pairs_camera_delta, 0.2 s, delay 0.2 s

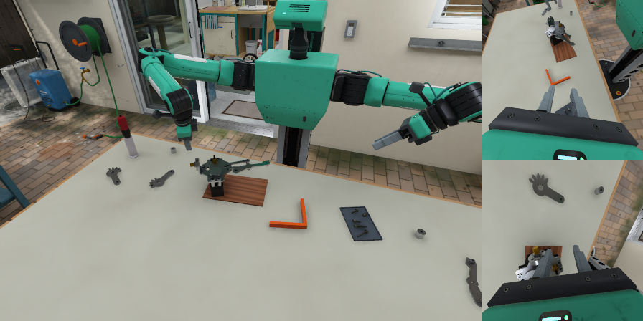R -204 -70 1000, -1 59 81, -10 -80 59, 42. L 391 -48 725, -64 41 65, 58 -29 76, 32. Base. Camera 1510, -3 -79 -61

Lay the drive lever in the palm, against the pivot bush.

R: position x=-35 y=+24 z=+33 rotation rx=-4.3 ry=+21.2 rz=+26.7 | L: position x=+0 y=+0 z=+0 | base forward=+0 left=+0 turn_left=+0.0
